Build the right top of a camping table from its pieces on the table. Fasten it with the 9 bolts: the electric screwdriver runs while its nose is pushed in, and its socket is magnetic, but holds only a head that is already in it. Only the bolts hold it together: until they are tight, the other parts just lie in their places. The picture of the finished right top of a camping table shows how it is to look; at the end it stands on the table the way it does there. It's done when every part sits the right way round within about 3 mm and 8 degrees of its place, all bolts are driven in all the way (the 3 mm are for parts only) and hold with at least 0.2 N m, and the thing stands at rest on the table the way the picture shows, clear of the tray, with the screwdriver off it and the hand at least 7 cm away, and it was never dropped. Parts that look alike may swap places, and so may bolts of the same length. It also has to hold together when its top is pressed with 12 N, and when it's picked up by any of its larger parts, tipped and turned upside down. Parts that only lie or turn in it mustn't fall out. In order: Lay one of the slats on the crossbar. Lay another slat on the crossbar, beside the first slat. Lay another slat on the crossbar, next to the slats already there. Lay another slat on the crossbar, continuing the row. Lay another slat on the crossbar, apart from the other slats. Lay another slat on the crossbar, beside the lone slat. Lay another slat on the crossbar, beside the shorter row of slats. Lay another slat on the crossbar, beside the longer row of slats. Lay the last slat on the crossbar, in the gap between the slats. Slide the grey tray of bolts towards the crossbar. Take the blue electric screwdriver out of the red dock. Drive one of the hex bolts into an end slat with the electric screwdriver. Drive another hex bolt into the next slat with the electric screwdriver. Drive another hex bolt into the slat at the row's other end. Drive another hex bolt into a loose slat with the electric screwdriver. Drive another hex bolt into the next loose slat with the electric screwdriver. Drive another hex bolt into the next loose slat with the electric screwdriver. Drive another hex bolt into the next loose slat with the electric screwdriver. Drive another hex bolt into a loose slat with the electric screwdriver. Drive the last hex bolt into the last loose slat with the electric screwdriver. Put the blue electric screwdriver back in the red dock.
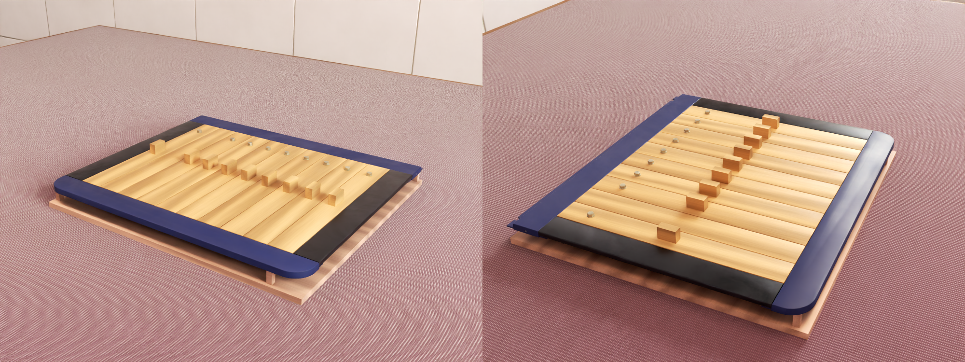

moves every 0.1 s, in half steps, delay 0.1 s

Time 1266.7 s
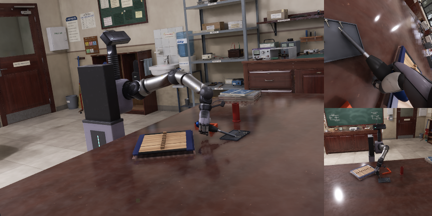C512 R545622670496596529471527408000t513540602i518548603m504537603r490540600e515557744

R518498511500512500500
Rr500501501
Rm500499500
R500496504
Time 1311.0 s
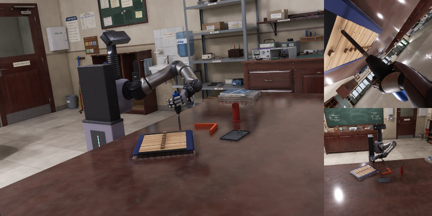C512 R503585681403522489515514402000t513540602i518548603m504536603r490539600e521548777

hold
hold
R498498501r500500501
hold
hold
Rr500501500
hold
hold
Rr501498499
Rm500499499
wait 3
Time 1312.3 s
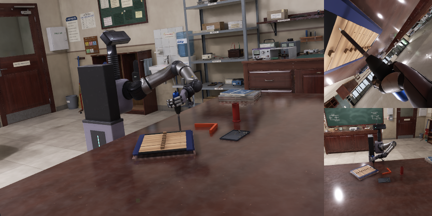C512 R503585681403522489515514402000t513540602i518548603m504536603r491539600e521548777

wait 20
Rm500499500
hold
hold
hold
Rt498508496
hold
hold
Rt498508497
hold
hold
hold
hold
hold
hold
Rr499500500
hold
hold
Rr500501500
hold
hold
Rr501499500
hold
hold
hold
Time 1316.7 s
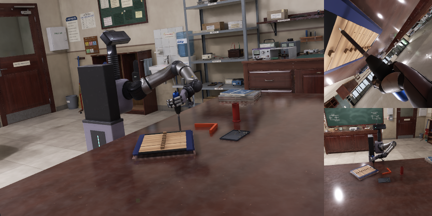C512 R503585681403522489515513402000t513540602i518548603m504536603r491539600e521548777

hold
Rm500498499
hold
Rm500499499
R499496503m500499500
R499494503
R499492503
hold
R499492503
hold
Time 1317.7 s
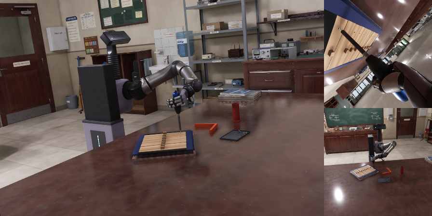C512 R503584681403522489515514402000t513540602i518548603m504536603r491539600e521548778

R499496503
R497500502
hold
hold
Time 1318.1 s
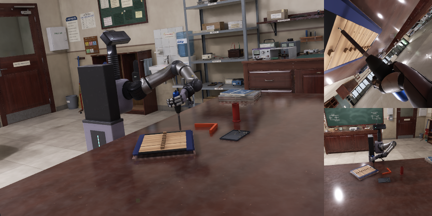C512 R503584681403522489515514402000t513540602i518548603m504536603r491539600e521547778

hold
R499500503
Rm500499499
R499500503
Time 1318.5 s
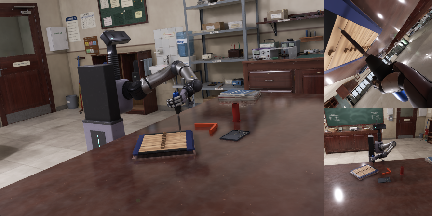C512 R503584682403522489515514402000t513540602i518548603m504536603r491539600e521548778

R498500501
R498500501
R498502501
hold
R498498501
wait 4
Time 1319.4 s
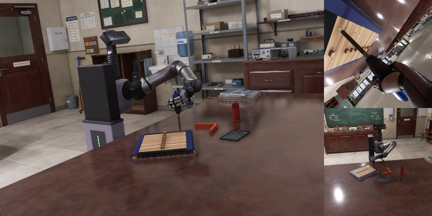C512 R503585681403522489515514402000t513540602i518548603m503536603r491539600e521548777

hold
hold
hold
Rt499508497
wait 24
Rt500509496
hold
hold
Rt499508497
hold
hold
hold
hold
hold
hold
hold
hold
hold
hold
hold
hold
hold
Rt500509497
hold
hold
Rt500509496
hold
hold
hold
hold
hold
hold
R501496502
R501492502
hold
R498492501
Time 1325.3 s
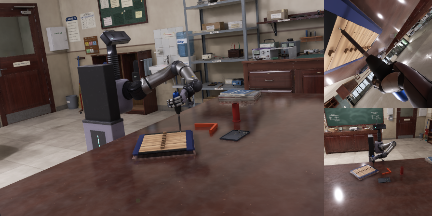C512 R503584681403522489515514402000t514540602i518549603m503536603r491539600e521548777

R497494502
Rt499508497
R498498504
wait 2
R498500501
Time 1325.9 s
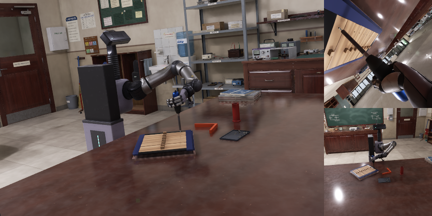C512 R503584681403522489515514402000t513540602i518549603m503536603r491539600e521548778

hold
R498500501
R498500501
hold
R498500501
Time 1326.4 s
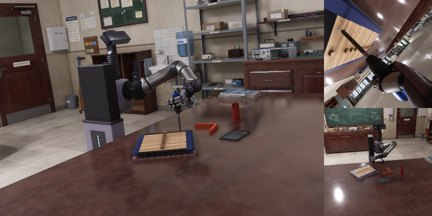C512 R503585681403522489515514402000t513540602i518549603m503536603r491539600e521548778

R498502501
hold
R499498503
hold
hold
hold
Rm500500501
hold
hold
Rm500499499
Rr499500500
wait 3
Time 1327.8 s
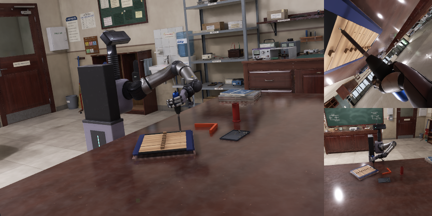C512 R503585681403522489515513402000t513540602i518549603m503536603r490540601e521548777

Rm501500500
hold
hold
Rm500498499
hold
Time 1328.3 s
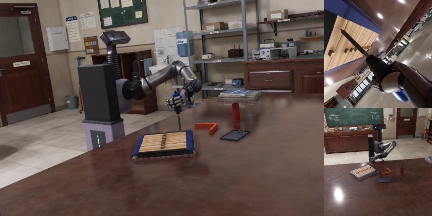C512 R503585681403522489515513402000t514540602i518549603m504536603r490540601e521548777

hold
Rm500499500
hold
hold
hold
Rm500499499
Rt498509496
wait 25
Rr501499499
hold
hold
hold
hold
hold
hold
hold
hold
Rr500501500
hold
R498496501
R498494501
R499492503
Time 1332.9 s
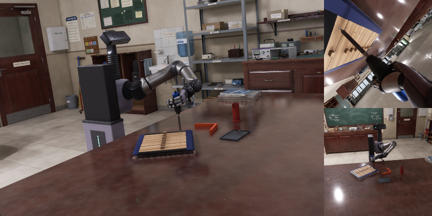C512 R503585681403522489515513402000t513540602i518549603m504536603r490540600e521548777

R499490503
R498492501
hold
hold
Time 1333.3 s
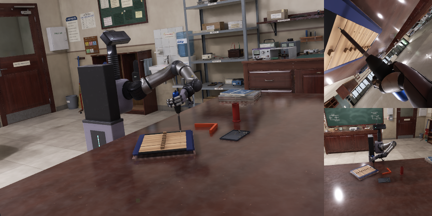C512 R503584681403522489515514402000t513540602i518549603m504536603r490540600e521547778

R498498501
R498500504
hold
R498500504
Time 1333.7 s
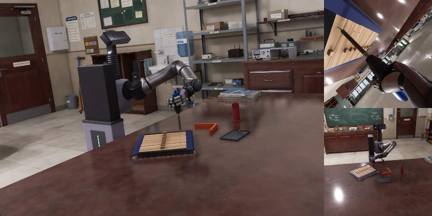C512 R503584681403522489515514402000t513540602i518549603m504536603r490540600e521548778

R498500501
R498500501i499495499r499501500
R498500501
hold
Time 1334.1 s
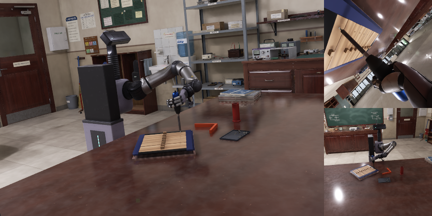C512 R502584681403522489515514402000t513540602i518549603m504536603r490540600e521548777

R499500503r500501501
Ri500494498
R499502503
R498498501t499508497r500499500
Ri500495498r500498499
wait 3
Ri499496499r500500501
R499498503
hold
Rr500499499
Ri500495498r500498499
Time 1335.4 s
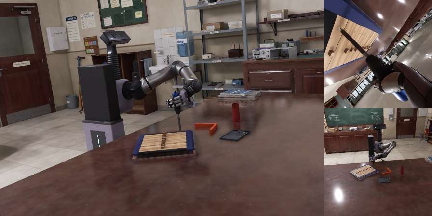C512 R502585681403522489515514402000t513540602i518549603m504536603r490541601e521548777

hold
Rr501500500
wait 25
Ri499496499
hold
hold
Ri500495498
hold
hold
hold
Ri499496499
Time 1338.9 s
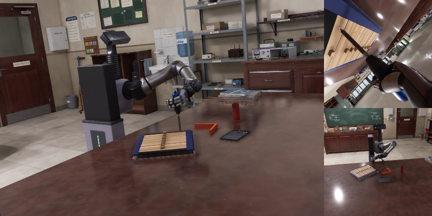C512 R503585681403522489515514402000t513540602i518549603m504536603r490540600e521548777

hold
hold
Ri500495498
hold
hold
hold
Ri499496499
hold
hold
Ri500495498
hold
hold
Ri500496499
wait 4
R498494501
R498492501
hold
R499492503
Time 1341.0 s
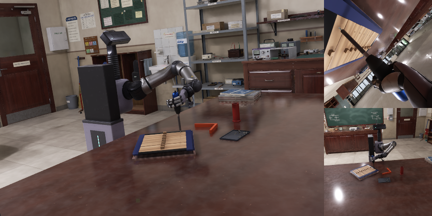C512 R502584681403522489515514402000t513540602i518549603m504536603r490540600e521548777

hold
hold
R498498501
R498500501
hold
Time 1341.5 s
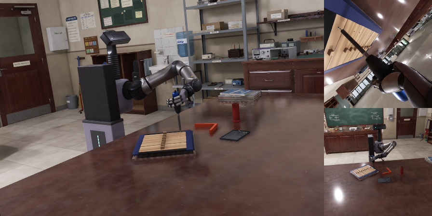C512 R503584681403522489515514402000t513540602i518549603m504536603r490540600e521548778

R498500501
R499500503
R499500503
R499500503
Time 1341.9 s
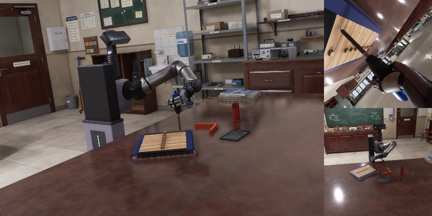C512 R503584681403522489515514402000t513540602i518549603m504536603r490540600e521548777

R498500504
R498502504
hold
R498496501
R500496500
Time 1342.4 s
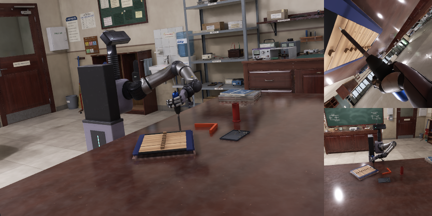C512 R502585681403522489515513402000t513540602i518549603m504536603r490540600e521548778

hold
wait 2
Rm500498499
hold
hold
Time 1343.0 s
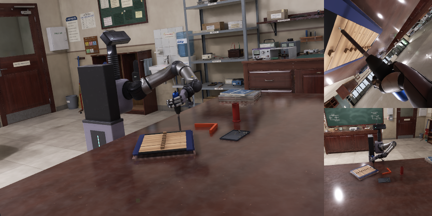C512 R503585681403522489515514402000t513540602i518549603m503536603r490540600e521548777

Rm501499500
hold
hold
Rm500498499
hold
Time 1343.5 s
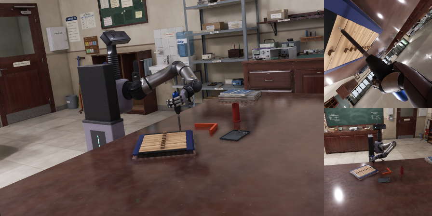C512 R503585681403522489515514402000t514540602i518549603m504536603r490540600e521548777

hold
hold
hold
hold
hold
hold
hold
hold
hold
hold
Rr499500500
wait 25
Rt498509496
hold
hold
Ri499495499
hold
hold
hold
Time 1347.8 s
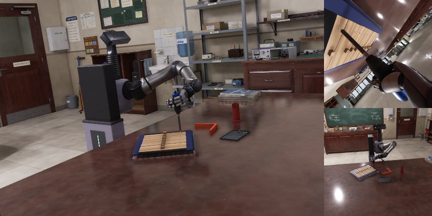C512 R503585681403522489515514402000t513540602i518549603m504536603r489540600e521548777

hold
Ri499494498
hold
Rr501499500
R498494501
hold
R497492502
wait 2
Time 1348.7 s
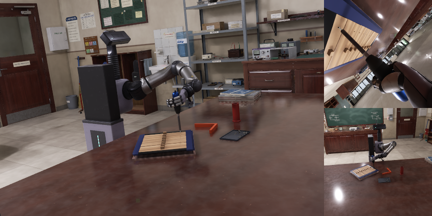C512 R502584681403522489515514402000t513540602i517548603m504536603r490540601e521548777

R499498503
R501500502
hold
R499500503
hold
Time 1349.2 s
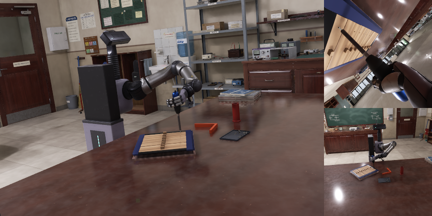C512 R503584681403522489515514402000t513540602i517548603m504536603r490540601e521548778

R498500504
hold
R499500503i500494498
R499500503
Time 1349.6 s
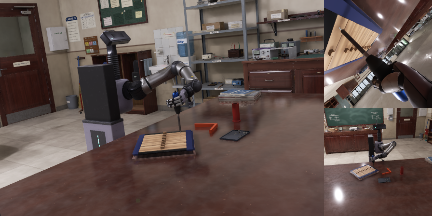C512 R502585681403522489515514402000t513540602i517548603m504536603r490540601e521548778

R499502503
R498498501
hold
hold
hold
R499496503
hold
hold
Ri500495498
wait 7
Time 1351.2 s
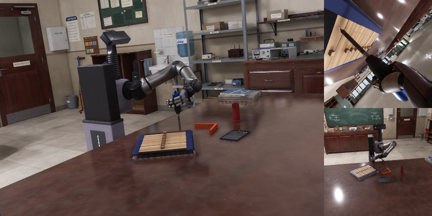C512 R503585681403522489515514402000t513540602i518548603m504536603r490540601e521548778

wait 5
Rm500498498
hold
hold
Rm501499500
hold
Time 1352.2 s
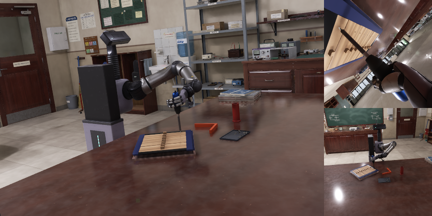C512 R503585681403522489515514402000t513540602i518548603m503536602r490540601e521548778

Rr500499499
Rm500498499
hold
Rr500501500
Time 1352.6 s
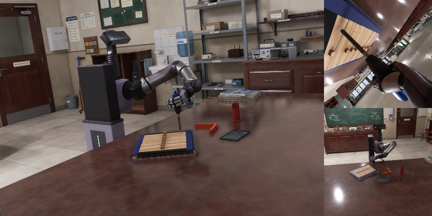C512 R503585681403522489515514402000t513540602i518548603m504536603r490539600e521548778

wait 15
Rm501498499
hold
Rr499501500
hold
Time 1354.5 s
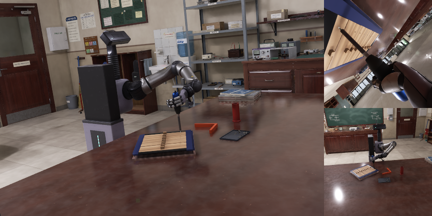C512 R503585681403522489515514402000t513540602i518548603m504536603r490540600e521548778

hold
Rr500501501
hold
hold
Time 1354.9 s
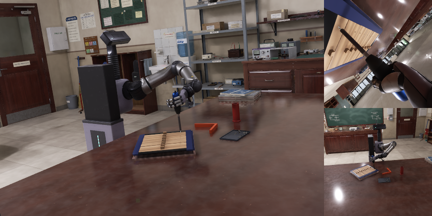C512 R503585681403522489515514402000t514540602i518548603m505536603r489542601e521548778

Rr500499499
Rr500498499
hold
Rr500500501
hold
hold
Rr500498499
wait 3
R499496503
R498494501m500497498
R498492501
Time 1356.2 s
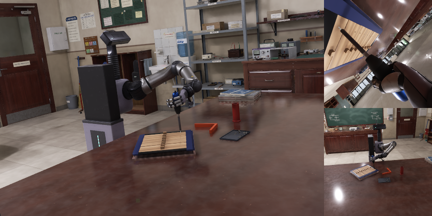C512 R503585681403522489515514402000t514540602i518548603m505536603r489540600e521548778

hold
hold
Rt496509496i499496499
R498498501
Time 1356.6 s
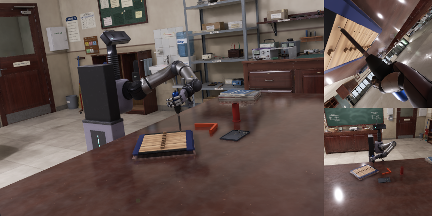C512 R502584681403522489515514402000t515540602i518548603m505536603r489540600e521548778

R498500501
hold
R499502503i500495498
hold
R498500504
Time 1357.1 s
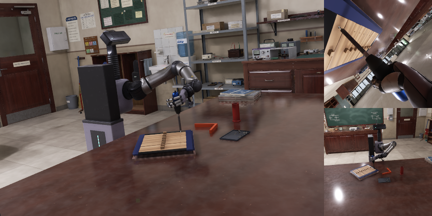C512 R503584681403522489515514402000t515540602i518548603m505536603r489540600e521548778

R497500502m499496498
Ri499496499
R498498501t495509496
hold
hold
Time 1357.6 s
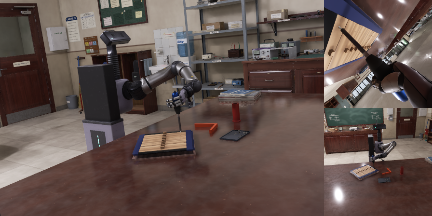C512 R502585681403522489515513402000t515539602i518548603m505536603r489540600e521548778

hold
Rr501499500
Rm499496497
hold
Rm499497498
Ri500495498m500499499
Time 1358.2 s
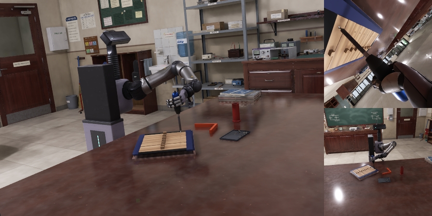C512 R502585681403522489515514402000t513540602i518548603m504535602r490539600e521548778

Rm500499500
Rm500500501
Rm500499500
Ri499496499
hold
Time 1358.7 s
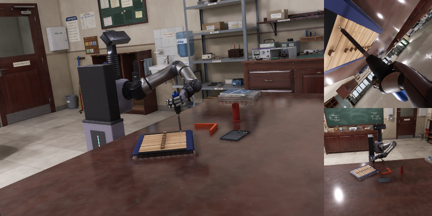C512 R502585681403522489515513402000t513540602i518548603m504536603r490539600e521548778

hold
hold
Ri500495498
Rt497509496
hold
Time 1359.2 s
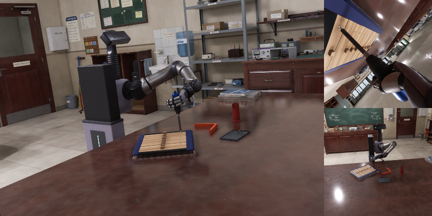C512 R502585681403522489515514402000t513540602i518548603m504535603r490539600e521548778

hold
hold
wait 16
Rt498509497
hold
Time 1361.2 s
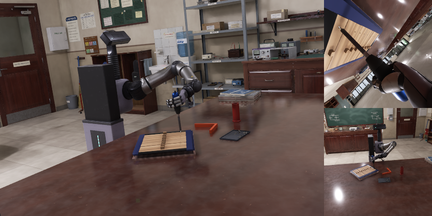C512 R502585681403522489515514402000t513540602i518548603m504535603r490539600e521548778

Rt498509496
hold
hold
hold
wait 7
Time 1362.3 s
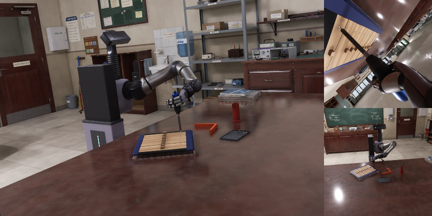C512 R502585681403522489515514402000t513540602i518548603m504536603r490539600e521548778

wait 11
R499496503
R498494501
R498492501r500499499
R498490501
hold
hold
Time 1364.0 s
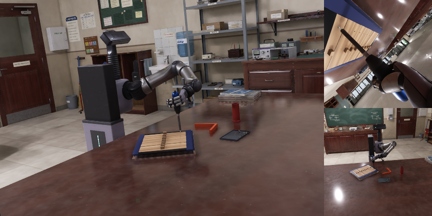C512 R502584681403522489515514402000t513540602i518548603m504536603r490539600e521548778

R499498503r500501500
R499500503
R499502503
hold
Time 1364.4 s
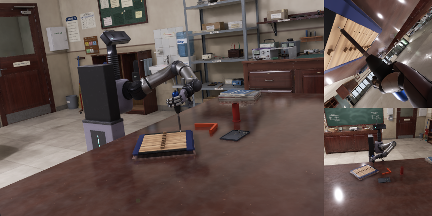C512 R502584681403522489515514402000t513540602i518548603m504536603r490540600e521548778

R497500502
R497500502
hold
hold
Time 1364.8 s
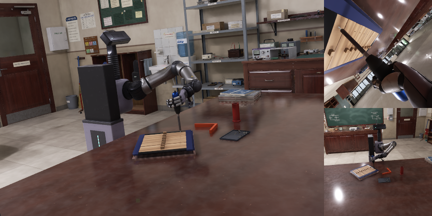C512 R502585681403522489515514402000t513540602i518548603m504536603r490540600e521548778

R498500501
hold
hold
R499498503r500501500
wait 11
Rr500501501
hold
Rt498508497
Rr500499500
Ri499496499
hold
hold
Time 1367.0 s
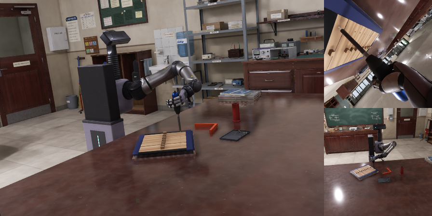C512 R502585681403522489515513402000t513540602i518549603m504536603r490541601e521548778

Ri500495498r500499500
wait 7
Rr500499499
hold
hold
hold
Rr500501501
hold
hold
Rr500499500
Ri500496499
hold
Rr500499499
hold
hold
hold
hold
Rr500501501
hold
hold
Rr500499499
Rr500498499
hold
Rr501500500
hold
hold
Rt499509496
